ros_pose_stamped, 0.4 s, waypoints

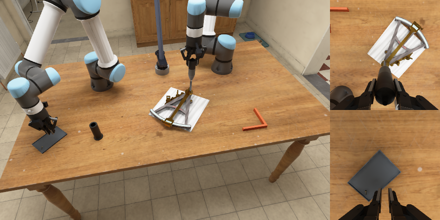R 481 -642 846, 0 0 -100, 0 100 0, 14. L 320 117 1027, 1 0 -100, 0 -100 0, 37. Camera 1204 -166 1625, -69 10 -72, 17 98 -3
right_pose: {position: {x: 0.4813, y: -0.6425, z: 0.8464}, orientation: {x: 0.002, y: 1.000, z: 0.000, w: 0.001}}
right_gripper: {position: 0.0140}
left_pose: {position: {x: 0.3205, y: 0.1166, z: 1.0272}, orientation: {x: -1.000, y: 0.002, z: -0.003, w: 0.000}}
left_gripper: {position: 0.0367}

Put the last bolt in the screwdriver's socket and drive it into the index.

right_pose: {position: {x: 0.5033, y: -0.6976, z: 0.8145}, orientation: {x: 0.002, y: 1.000, z: -0.003, w: 0.003}}
left_pose: {position: {x: 0.3203, y: 0.1161, z: 1.0278}, orientation: {x: -1.000, y: 0.002, z: -0.003, w: 0.001}}
left_gripper: {position: 0.0269}
